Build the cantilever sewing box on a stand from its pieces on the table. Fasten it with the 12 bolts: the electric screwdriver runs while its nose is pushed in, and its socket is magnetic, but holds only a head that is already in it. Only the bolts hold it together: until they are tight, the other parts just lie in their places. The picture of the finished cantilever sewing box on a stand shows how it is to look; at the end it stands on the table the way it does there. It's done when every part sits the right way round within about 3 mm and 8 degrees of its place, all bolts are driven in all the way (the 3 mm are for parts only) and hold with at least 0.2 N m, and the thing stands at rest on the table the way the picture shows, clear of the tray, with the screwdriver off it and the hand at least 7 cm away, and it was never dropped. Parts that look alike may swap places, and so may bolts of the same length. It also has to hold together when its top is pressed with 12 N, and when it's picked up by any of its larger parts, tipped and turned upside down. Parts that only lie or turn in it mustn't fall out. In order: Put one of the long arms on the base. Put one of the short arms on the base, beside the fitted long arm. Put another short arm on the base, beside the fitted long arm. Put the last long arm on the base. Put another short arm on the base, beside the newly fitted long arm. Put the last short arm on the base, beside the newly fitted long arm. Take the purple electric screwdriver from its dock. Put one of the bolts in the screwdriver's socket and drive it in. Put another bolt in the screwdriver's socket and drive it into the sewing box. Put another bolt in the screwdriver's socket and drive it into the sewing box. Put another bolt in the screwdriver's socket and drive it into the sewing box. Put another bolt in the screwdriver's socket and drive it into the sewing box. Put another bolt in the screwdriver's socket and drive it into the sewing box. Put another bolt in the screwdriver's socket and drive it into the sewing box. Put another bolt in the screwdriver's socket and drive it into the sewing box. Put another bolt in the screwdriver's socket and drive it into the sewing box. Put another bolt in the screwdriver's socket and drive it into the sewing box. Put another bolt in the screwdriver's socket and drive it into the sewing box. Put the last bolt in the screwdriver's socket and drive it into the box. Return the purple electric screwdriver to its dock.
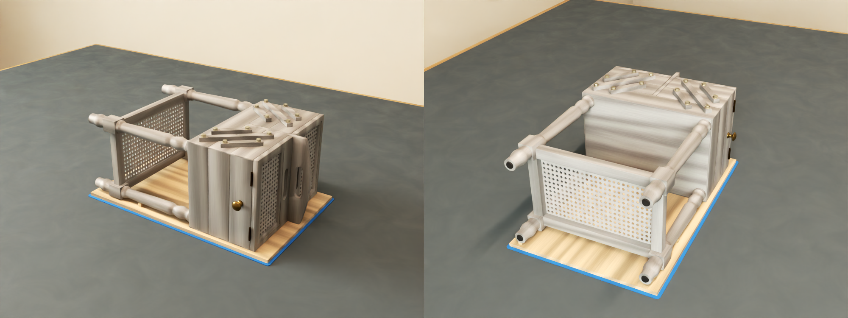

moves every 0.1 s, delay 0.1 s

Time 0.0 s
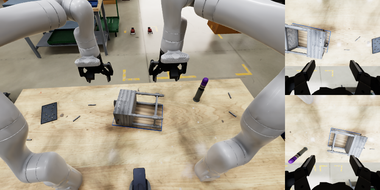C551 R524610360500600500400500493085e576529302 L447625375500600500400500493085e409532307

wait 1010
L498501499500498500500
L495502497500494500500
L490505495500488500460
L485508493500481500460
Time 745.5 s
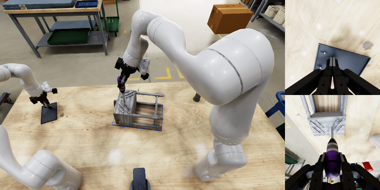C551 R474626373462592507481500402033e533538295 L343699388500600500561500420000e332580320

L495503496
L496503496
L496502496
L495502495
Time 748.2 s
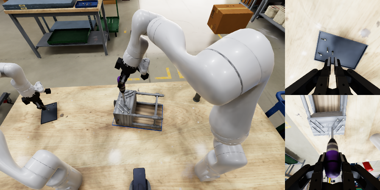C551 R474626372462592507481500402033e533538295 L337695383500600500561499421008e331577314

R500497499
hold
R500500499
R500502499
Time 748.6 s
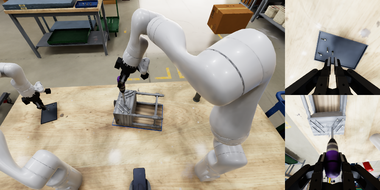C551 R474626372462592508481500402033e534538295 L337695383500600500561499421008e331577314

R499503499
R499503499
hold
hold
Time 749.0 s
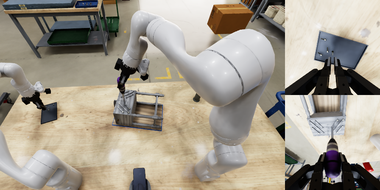C551 R473627372462592508481501402033e533538295 L337695383500600500561499421008e331577314

hold
hold
R500499500499500501500
hold
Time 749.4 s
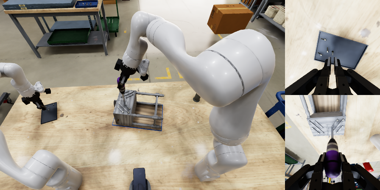C551 R473627372462592508481501402033e533538295 L337695383500600500561499421008e331577314

hold
R500500499
hold
R500500499
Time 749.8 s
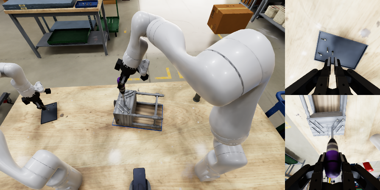C551 R473627372462592508481500402033e533538295 L337695383500600500561499421008e331577314

R499500499
R500502499
R500504500
R500505500
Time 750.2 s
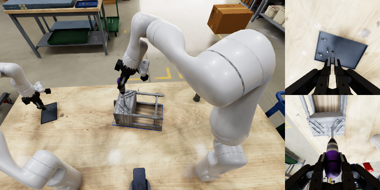C551 R473628372462592508481501402033e533538295 L337695383500600500561499421008e331577314

R500507500
R499507500
R498506499
R498506499
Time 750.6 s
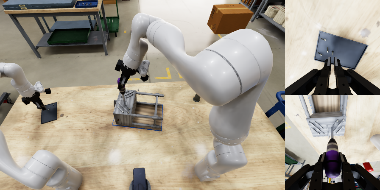C551 R473629372462592507481500402033e533539295 L337694383500600500561499421008e331577314

R499506499
R500506499499500501500
hold
R501505499
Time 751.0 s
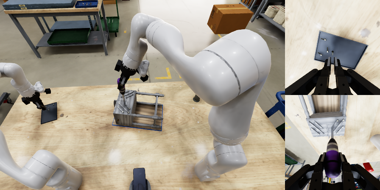C551 R473629372462592507481500402033e532539295 L337694383500600500561499421008e331577314

hold
R501506500
hold
hold
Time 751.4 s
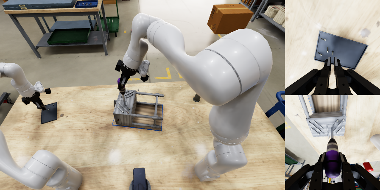C551 R474629372462592507481500402033e533539296 L337694383500600500561499421008e331577314

R500505500
hold
R499505499
hold
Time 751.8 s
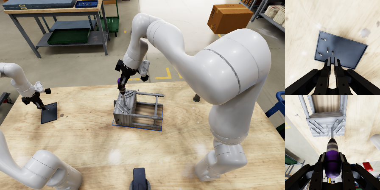C551 R474629372462592507481499402033e533539296 L337694383500600500561499421008e331577314

R500505498
R500506499
hold
hold
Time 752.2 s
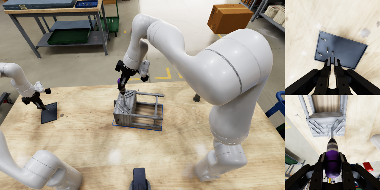C551 R474629372462592507481500402033e533539296 L337694383500600500561499421008e331577314

hold
hold
hold
hold
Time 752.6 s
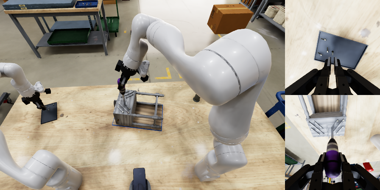C551 R473629372462592507481500402033e533539296 L337694383500600500561499421008e331577314

hold
hold
R499506499
hold
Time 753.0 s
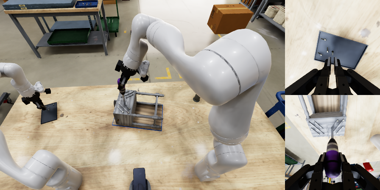C551 R473629372462592507481500402033e533539296 L337694383500600500561499421008e331577314

R499505499
hold
hold
hold
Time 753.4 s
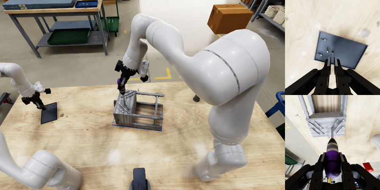C551 R473629372462592507481500402033e532539296 L337694383500600500561499421008e331577314

hold
R500505499
hold
hold
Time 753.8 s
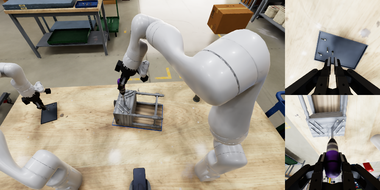C551 R473630372462592507481500402033e532539296 L337694383500600500561499421008e331577314

R500505499
hold
hold
R500505499
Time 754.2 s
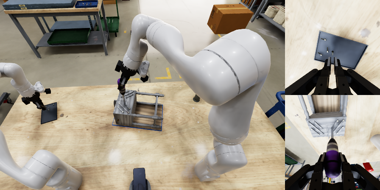C551 R473630372462592507481500402033e532539296 L337694383500600500561499421008e331577314

hold
hold
hold
hold
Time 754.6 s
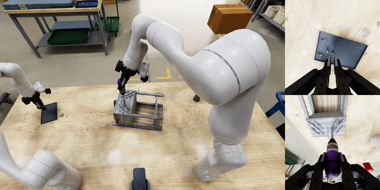C551 R473630372462592507481500402033e532539296 L337694383500600500561499421008e331577314

hold
hold
hold
hold
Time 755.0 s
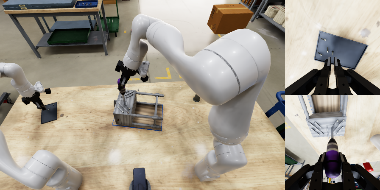C551 R473630372462592507481500402033e532539296 L337694383500600500561499421008e331577314

hold
hold
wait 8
R500503499
R500501499
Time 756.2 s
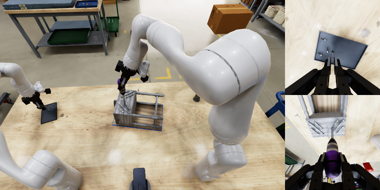C551 R473630372462592507481500402033e532539296 L337694383500600500561499421008e331577314

R500497499
R499493499
R500488499
R500482500
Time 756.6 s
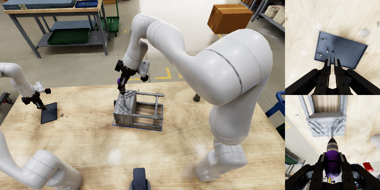C551 R473629372462592508481500402033e533538295 L337695383500600500561499421008e331577314

R501485502
R500490500
R500494500
hold
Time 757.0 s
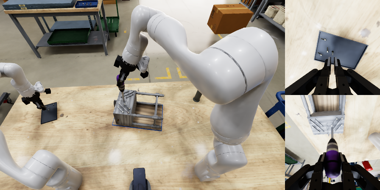C551 R473623372462592507481499402033e534538295 L337695383500600500561499421008e331577314

hold
hold
hold
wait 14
R500499500501500499500
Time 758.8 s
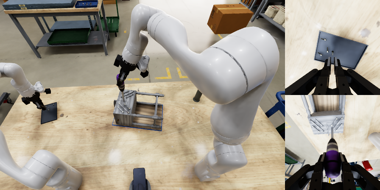C551 R473622372462592507481499402033e535538295 L337695383500600500561499421008e331577314

hold
R500500500500500500500
hold
hold
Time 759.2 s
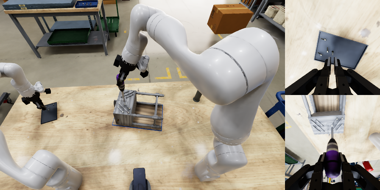C551 R473623372462592507481500402033e534538295 L337695383500600500561499421008e331577314

hold
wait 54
L500500500500499500500
L499500500500495500500e499502500
L499500501500491500500
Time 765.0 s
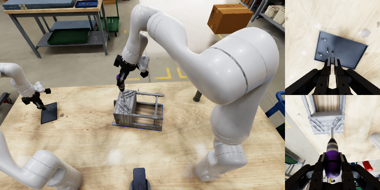C551 R473623372462592507481500402033e534538295 L337695383500600499562499421008e331577314

L500500502500483500500
L502500503500475500500
L502500503500468500500e522480515
L502501502500464500500e535471522
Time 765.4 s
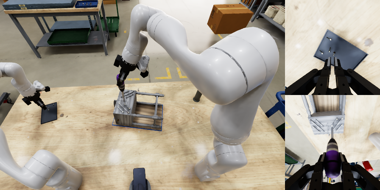C551 R473623372462592507481500402033e534538295 L337695384501600500582499443008e333575316

L502499504500464500500e540471525
L502499504500464500500e539476525
L502499504500465501500e539481525
L501500502500465501500e538485525
